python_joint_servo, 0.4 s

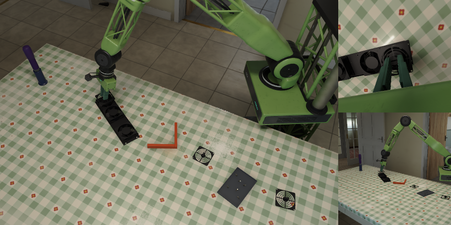R joints -1 46 107 28 16 122, 897 40 57, 23 13 -96, 52 -85 1, 16. Torso joints 605. Base. Camera 625 967 1084, -3 -62 -78, -100 4 0
arm.servo_j([-0.010, 0.797, 1.861, 0.490, 0.274, 2.136])
arm.gripper.move(0.016)
torso.move(0.605)
base.move(0.000, 0.000, 0.000)

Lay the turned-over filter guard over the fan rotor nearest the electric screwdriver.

arm.servo_j([-0.010, 0.830, 1.858, 0.526, 0.254, 2.106])
arm.gripper.move(0.000)
